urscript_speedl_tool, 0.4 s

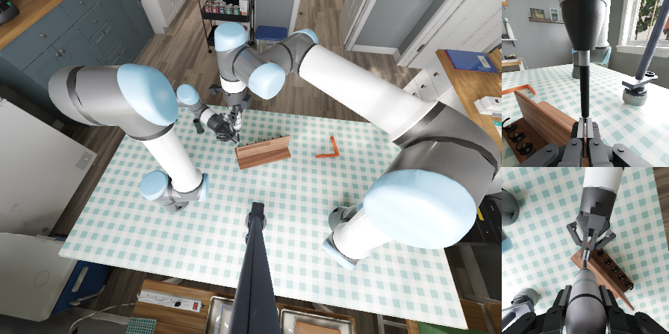R -55 507 449, -2 100 2, 45 -1 89, 35. L -76 677 464, 76 25 -60, -62 1 -78, 2. Camera 842, 0 91 42, 100 0 0

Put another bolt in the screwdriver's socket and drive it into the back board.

speedl(in_tool([0.003, -0.001, 0.000, -0.01, -0.01, 0.72]), a=5) # right
rq_move(176) # right
speedl(in_tool([0.000, 0.000, 0.000, 0.00, 0.00, 0.00]), a=5) # left
rq_move(254) # left
